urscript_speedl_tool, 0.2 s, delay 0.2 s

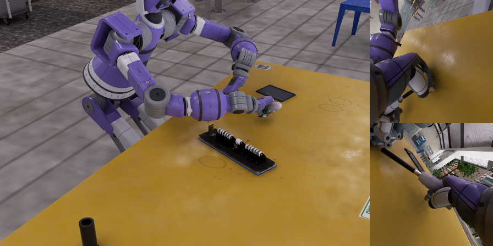R 314 889 1655, 54 84 10, 52 -42 75, 0, tips 35 64 102, 20 40 65, 5 39 65, -10 38 58. L 175 907 1769, 18 95 -24, 79 0 61, 0, tips 18 -41 106, 19 -54 107, 6 -45 62, -10 -43 56. Base. Camera 905, -2 48 88, 100 3 0

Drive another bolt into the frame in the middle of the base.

speedl(in_tool([0.036, 0.005, 0.002, 0.00, 0.00, 0.00]), a=5) # right
rq_move(255) # right
set_thumb([0.000, 0.000, 0.000]) # right
set_index([0.000, 0.000, 0.000]) # right
set_middle([0.000, 0.000, 0.000]) # right
set_ring([0.000, 0.000, 0.000]) # right
speedl(in_tool([0.000, 0.000, 0.000, 0.00, 0.00, 0.00]), a=5) # left
rq_move(255) # left
set_thumb([0.000, 0.000, 0.000]) # left
set_index([0.000, 0.000, 0.000]) # left
set_middle([0.000, 0.000, 0.000]) # left
set_ring([0.000, 0.000, 0.000]) # left
set_base([0.000, 0.000, 0.00])
